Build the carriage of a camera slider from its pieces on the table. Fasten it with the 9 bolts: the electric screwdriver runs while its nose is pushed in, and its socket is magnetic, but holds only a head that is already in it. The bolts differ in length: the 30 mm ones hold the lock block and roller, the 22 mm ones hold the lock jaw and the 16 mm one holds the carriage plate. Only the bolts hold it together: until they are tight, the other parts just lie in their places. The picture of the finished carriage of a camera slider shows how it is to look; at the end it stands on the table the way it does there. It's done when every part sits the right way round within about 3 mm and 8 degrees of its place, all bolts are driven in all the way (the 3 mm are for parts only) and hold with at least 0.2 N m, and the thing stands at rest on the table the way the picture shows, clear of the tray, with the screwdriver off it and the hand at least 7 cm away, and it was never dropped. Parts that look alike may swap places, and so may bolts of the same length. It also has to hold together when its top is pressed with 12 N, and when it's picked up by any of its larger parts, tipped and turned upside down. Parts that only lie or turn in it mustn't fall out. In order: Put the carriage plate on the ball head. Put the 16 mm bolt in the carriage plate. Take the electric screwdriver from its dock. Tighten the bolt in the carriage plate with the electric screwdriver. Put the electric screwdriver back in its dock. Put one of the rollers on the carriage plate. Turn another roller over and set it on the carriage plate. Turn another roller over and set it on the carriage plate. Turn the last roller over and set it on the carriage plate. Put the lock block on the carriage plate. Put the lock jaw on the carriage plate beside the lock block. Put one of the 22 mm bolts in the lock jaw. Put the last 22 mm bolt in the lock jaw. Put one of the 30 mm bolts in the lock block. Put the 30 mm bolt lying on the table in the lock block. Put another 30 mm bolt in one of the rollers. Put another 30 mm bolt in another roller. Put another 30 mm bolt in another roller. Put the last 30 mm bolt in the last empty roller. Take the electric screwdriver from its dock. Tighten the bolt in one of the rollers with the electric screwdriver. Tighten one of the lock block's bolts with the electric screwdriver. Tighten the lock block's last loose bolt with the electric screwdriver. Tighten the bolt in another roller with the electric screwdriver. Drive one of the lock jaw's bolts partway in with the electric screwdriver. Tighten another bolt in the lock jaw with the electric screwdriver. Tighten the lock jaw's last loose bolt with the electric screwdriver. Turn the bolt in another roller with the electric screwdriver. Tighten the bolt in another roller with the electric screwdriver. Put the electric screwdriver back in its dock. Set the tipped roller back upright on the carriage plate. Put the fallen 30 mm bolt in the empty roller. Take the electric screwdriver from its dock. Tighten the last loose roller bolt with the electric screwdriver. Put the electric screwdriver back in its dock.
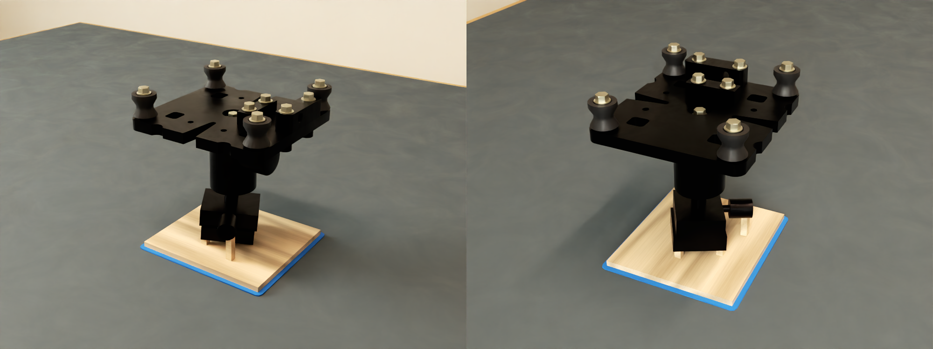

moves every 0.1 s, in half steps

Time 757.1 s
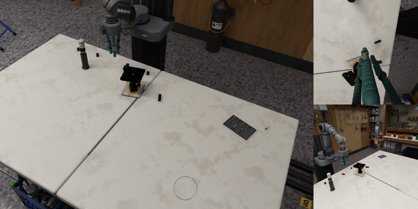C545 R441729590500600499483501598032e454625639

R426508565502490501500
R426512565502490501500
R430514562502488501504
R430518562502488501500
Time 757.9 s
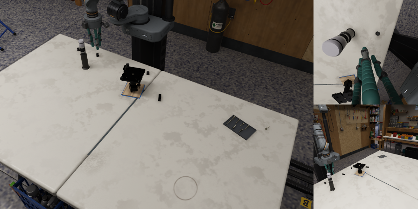C545 R410737617500600500465500594036e439625651

R431534561499490502500
R431536561501488503503
R432536559502488501500
R432536559502490501497
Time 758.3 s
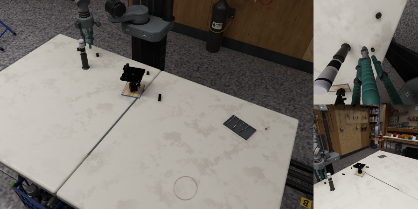C545 R395745630501600500457500590039e426626653

R431538561499490502500
R432538559499490502500
R431536558501490503500
R435534551501490503500
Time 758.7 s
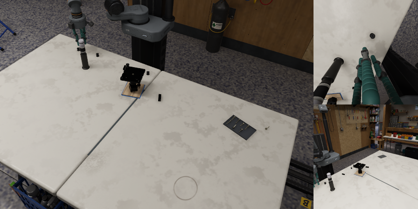C545 R381753643501600500451500587034e411630657

R448532545501490503500
R465532533
R483532515
R495524504
